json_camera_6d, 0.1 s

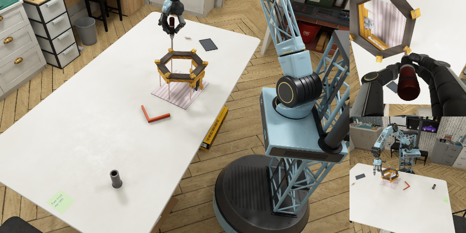R -13 -505 1585, -5 67 74, -91 -33 24, 14, tips 0 -23 174, 30 11 175, 0 14 177, -30 95 176. Base. Camera 1154, 0 -68 -73
{"arm": {"position": [-0.013, -0.505, 1.585], "rotation": [-0.403, 0.666, -0.628, -0.914, -0.330, 0.236], "gripper": 0.014, "thumb": [0.000, -0.023, 0.174], "index": [0.030, 0.011, 0.175], "middle": [0.000, 0.014, 0.177], "ring": [-0.030, 0.095, 0.176]}, "base": [0.000, 0.000, 0.000]}

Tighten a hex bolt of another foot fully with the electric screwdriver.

{"arm": {"position": [-0.013, -0.503, 1.587], "rotation": [-0.403, 0.666, -0.628, -0.914, -0.330, 0.237], "gripper": 0.001, "thumb": [0.000, -0.004, 0.165], "index": [0.030, -0.002, 0.170], "middle": [0.000, -0.003, 0.170], "ring": [-0.030, 0.095, 0.176]}, "base": [0.000, 0.000, 0.000]}
